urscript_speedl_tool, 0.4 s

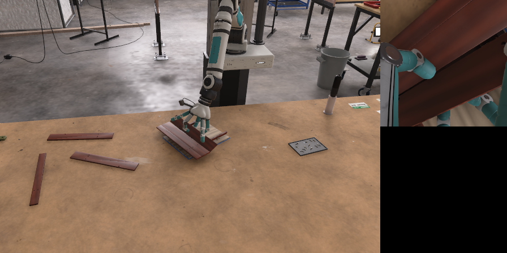R 4 820 1160, -39 87 -31, 68 50 54, 42, tips 0 -29 133, 112 -36 130, 17 23 133, -17 23 133, -113 -37 129. Base. Camera 864, 0 56 83, 100 0 0

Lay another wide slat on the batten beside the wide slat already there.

speedl(in_tool([-0.001, -0.012, -0.006, 0.00, 0.00, 0.00]), a=5)
rq_move(187)
set_thumb([0.000, 0.000, 0.000])
set_index([0.000, 0.000, 0.000])
set_middle([0.000, 0.000, 0.000])
set_ring([0.000, 0.000, 0.000])
set_little([0.000, 0.000, 0.000])
set_base([0.000, 0.000, 0.000])
